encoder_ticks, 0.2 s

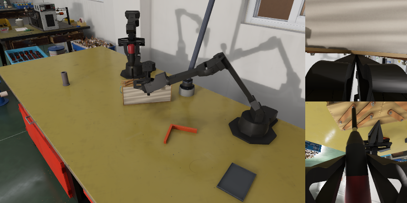R joints 51 -23 118 1 37 -1, 302 -167 268, 46 59 -66, -78 62 1, 36. L joints 50 40 74 77 72 -109, 271 -75 135, -58 -75 -31, 79 -61 -1, 0. Camera 1002 781 664, -58 -64 -50, -74 67 1
2629,1784,3387,2059,2470,2039,36,2617,2502,2888,2928,2868,803,0

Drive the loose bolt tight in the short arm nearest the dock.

2627,1786,3386,2061,2471,2039,26,2617,2502,2888,2928,2868,803,0
